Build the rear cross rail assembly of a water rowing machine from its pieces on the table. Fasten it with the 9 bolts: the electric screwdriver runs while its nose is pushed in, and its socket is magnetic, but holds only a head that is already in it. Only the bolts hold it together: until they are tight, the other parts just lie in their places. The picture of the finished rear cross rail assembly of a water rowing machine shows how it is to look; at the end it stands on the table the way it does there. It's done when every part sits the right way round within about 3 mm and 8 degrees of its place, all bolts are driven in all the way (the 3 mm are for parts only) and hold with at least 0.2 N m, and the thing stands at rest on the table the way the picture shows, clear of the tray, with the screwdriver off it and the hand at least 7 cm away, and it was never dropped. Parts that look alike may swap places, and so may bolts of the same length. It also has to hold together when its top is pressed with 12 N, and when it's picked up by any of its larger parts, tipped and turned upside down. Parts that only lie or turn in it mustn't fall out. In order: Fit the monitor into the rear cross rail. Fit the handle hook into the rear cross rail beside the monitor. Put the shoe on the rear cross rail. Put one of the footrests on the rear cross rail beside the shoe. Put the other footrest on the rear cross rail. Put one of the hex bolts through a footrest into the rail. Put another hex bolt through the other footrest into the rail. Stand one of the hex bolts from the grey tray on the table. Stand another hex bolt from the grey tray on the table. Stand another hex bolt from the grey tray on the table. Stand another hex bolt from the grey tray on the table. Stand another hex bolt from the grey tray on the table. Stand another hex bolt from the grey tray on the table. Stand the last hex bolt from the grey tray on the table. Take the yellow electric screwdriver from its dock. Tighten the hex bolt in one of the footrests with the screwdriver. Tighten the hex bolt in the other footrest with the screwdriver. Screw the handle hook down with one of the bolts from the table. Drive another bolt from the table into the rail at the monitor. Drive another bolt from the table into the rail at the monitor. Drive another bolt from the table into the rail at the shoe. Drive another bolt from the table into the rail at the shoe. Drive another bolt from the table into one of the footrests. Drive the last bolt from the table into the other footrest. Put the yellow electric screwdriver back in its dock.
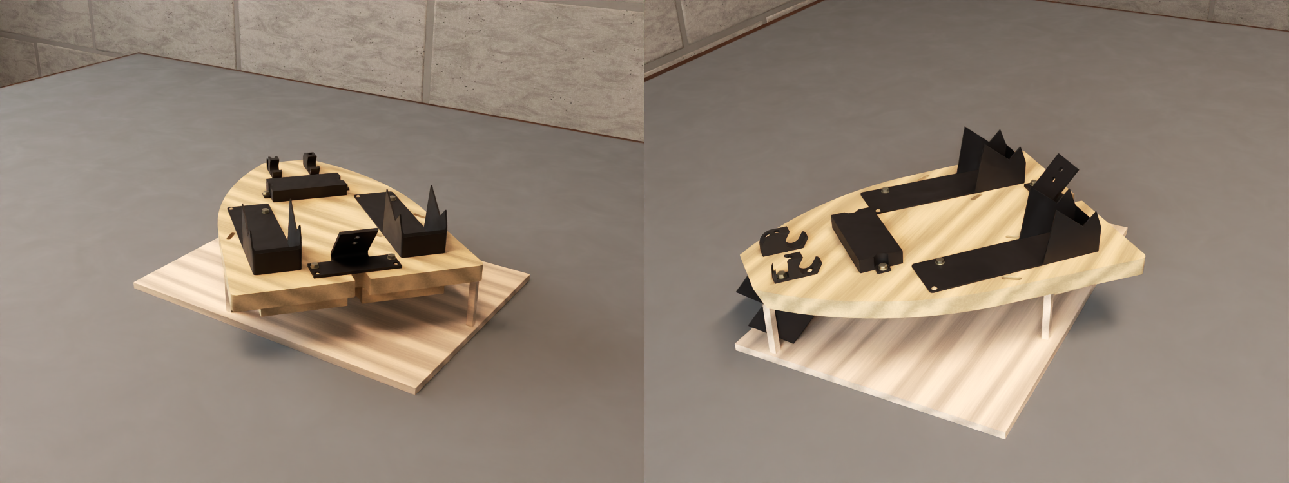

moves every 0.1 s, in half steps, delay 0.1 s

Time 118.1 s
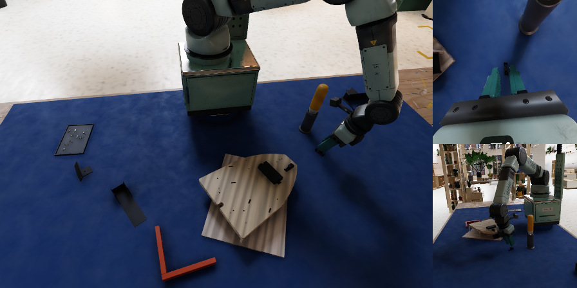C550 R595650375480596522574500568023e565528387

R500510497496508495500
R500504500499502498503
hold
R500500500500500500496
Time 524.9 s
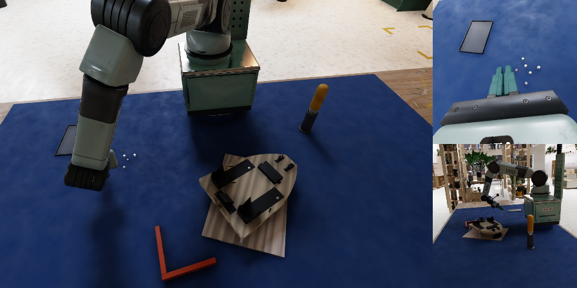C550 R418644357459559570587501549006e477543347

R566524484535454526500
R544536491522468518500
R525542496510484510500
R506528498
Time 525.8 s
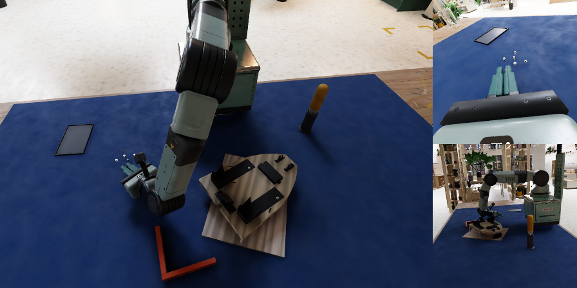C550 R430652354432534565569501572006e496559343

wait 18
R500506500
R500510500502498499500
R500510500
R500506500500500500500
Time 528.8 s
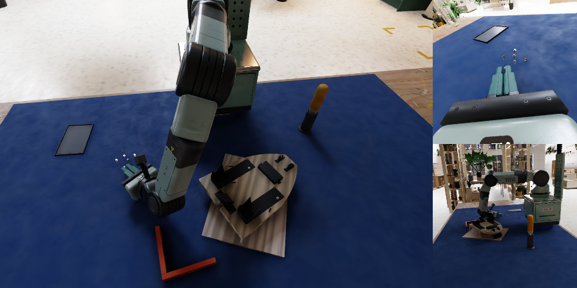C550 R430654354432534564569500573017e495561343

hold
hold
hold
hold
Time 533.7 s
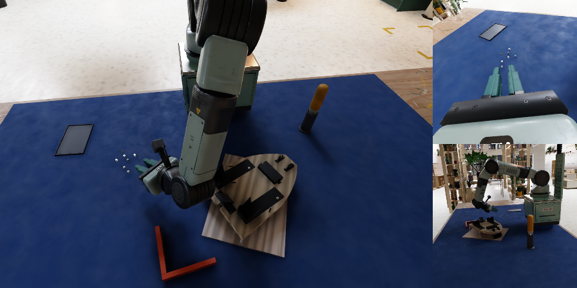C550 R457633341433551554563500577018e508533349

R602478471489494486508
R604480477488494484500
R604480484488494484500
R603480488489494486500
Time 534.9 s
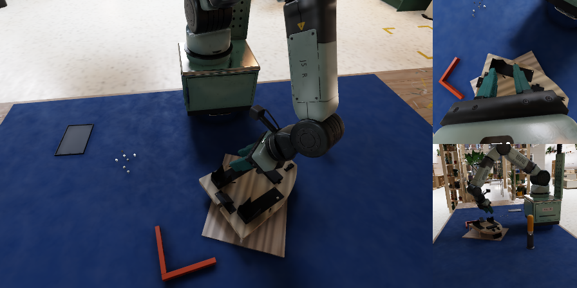C550 R524620340450582528551501586036e528508369

R599478539492494483505
R598478547492494483500
R591478551491492482503
R590478556491492482500
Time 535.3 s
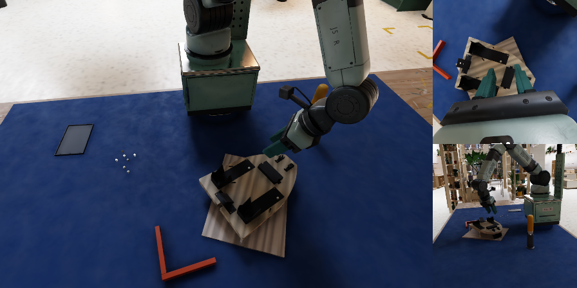C550 R543616349459588521547501588044e532501378

R588478560491494482500
R584478561492494483500
R583476567494492482505
R580476572492492481500
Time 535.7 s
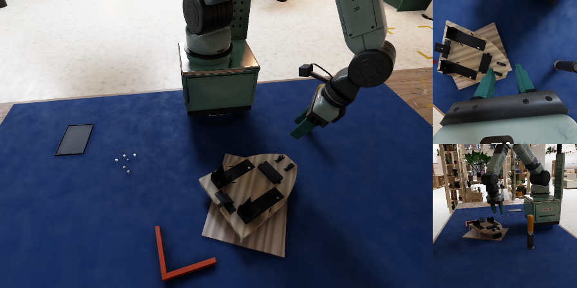C550 R561611361469594513542501591049e535495388

R573478577492494481503
R570478582492494481500
R564478587494492482500
R558480589494492482500
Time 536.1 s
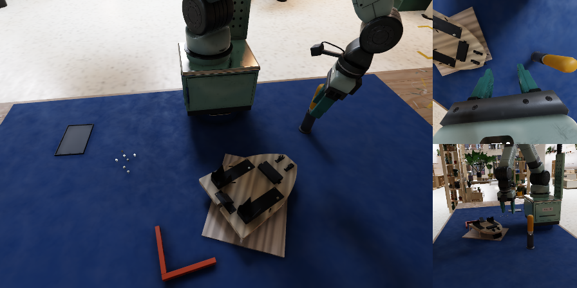C550 R578606381484599506537501593052e535489400

R554482595494492479505
R547486592495492481500
R539496581495494484500
R523512555496496488500
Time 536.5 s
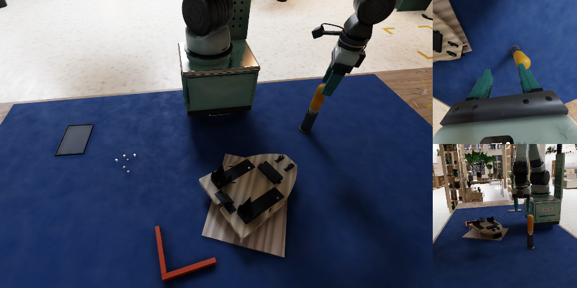C550 R589603400497600501531500595057e535485410

R513518533
R506512513500498497500
hold
hold
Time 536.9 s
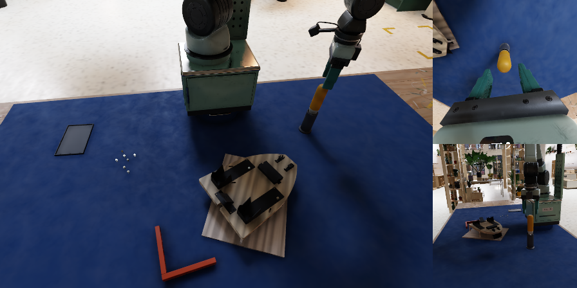C550 R590605404500600500530500595057e537485412

hold
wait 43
R500502500
R497518500
R496538501
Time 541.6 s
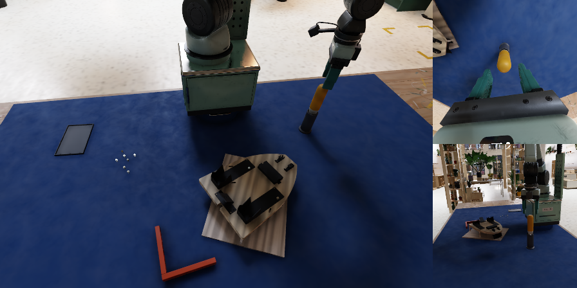C550 R590607404500600500530500595057e537485411

R494556499
R496564501
R497562500
R500554500500500500460
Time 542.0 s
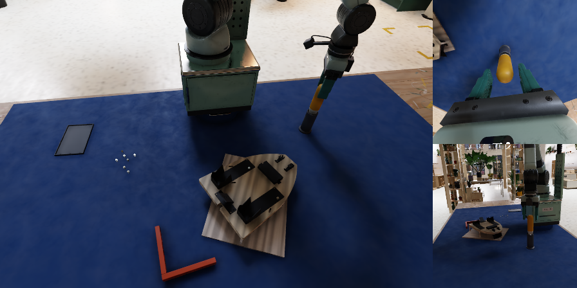C550 R589618404500600500530500595057e546491409

R500532500500500500460
R500512500500500500460
R500500500500500500460
R500500500
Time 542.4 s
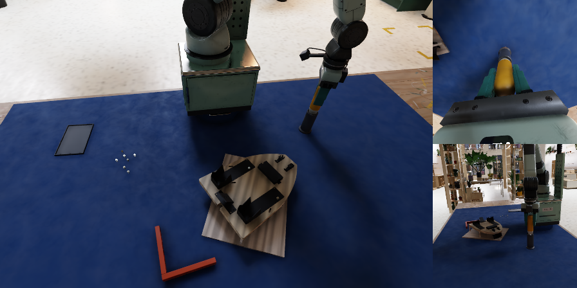C550 R589624404500600500530500595035e549494408

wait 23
R500496500
R500478500
R500454500
R500422500
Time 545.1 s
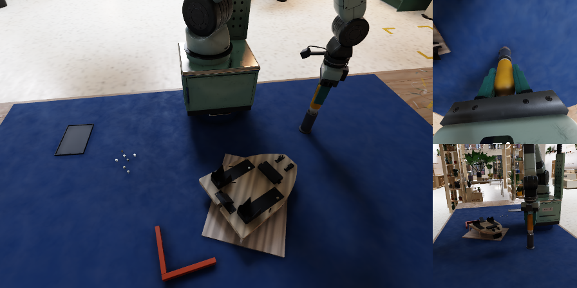C550 R589619404500600500530500595035e545491408

R499404498500502500500
R497400490500504500500
R490412477500508500500
R475440446500518500500
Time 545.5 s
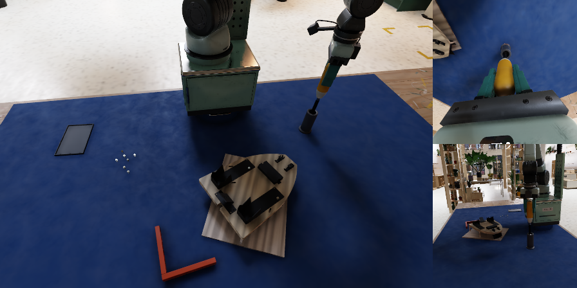C550 R588599402500600500533500594035e531482413

R461472419500526500500
R449492406500530500500
R443498405500532500500
R437502410500534500500
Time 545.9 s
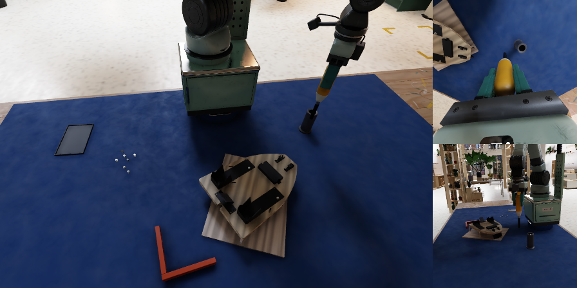C550 R576596381500600500555500584035e525480409

R433502415500534500500
R428502422498532501500
R423502425498532501500
R419504429500532500500
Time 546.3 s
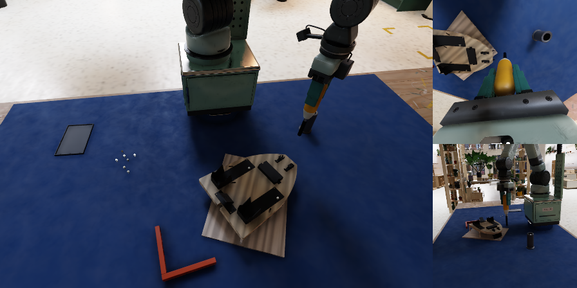C550 R561597364500600500573500568035e519480404

R415504434500532500500
R409504437498532501500
R407504443498532501500
R407506453500532500500
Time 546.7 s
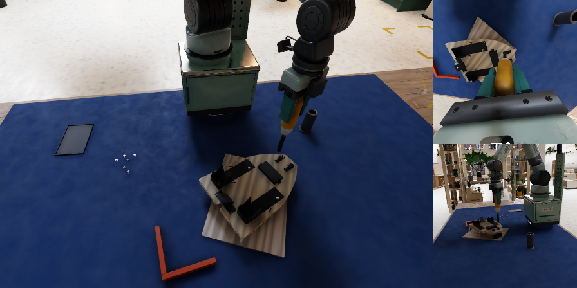C550 R544598353500600500586500551035e513480400

R408510461500532500500
R425514470501526502500
R450516481501516502500
R473510491
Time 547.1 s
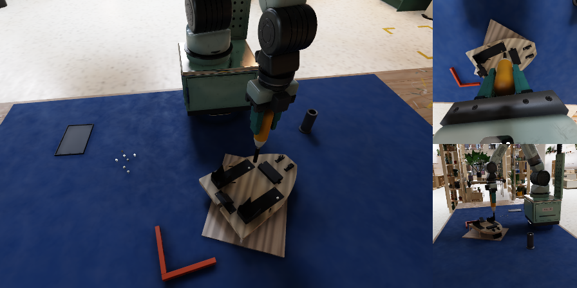C550 R527602346500600500594500534035e509481396

hold
hold
hold
hold
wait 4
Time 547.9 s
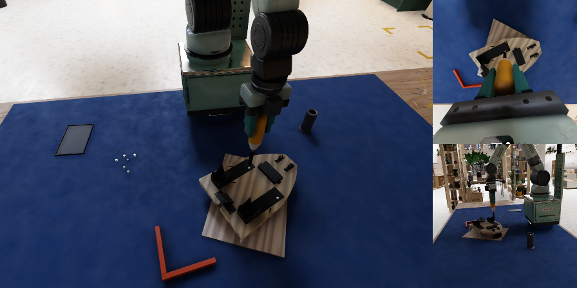C550 R526602346500600500594500534035e509481396

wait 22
R500500500
R501508504497500500500
R500516510496500498500
R501520507
R500518503
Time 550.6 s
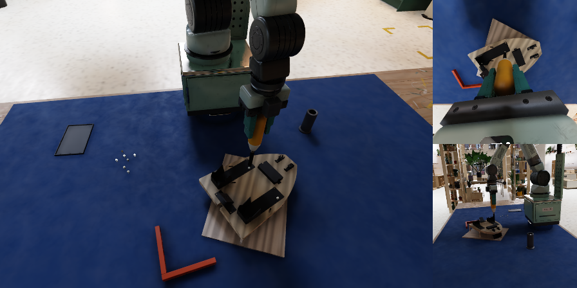C550 R527606347501600499594500534035e509482395

R500512500
R500506500
hold
hold
